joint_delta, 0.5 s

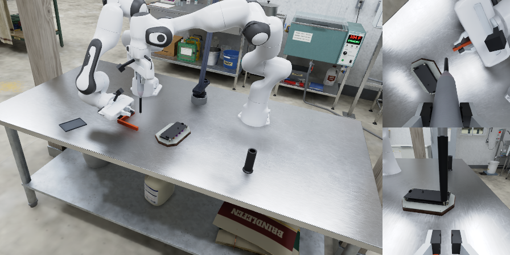R joints 13 30 -18 136 88 92 14, 485 -199 109, 0 99 -14, 100 0 1, 12. L joints 2 32 58 96 -29 68 33, 481 -142 299, 1 -1 -100, -57 -82 0, 32. Camera 1554 472 842, -80 -26 -54, -36 93 8

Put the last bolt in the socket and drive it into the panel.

R436505451477406555501500 L362355588737588370607468
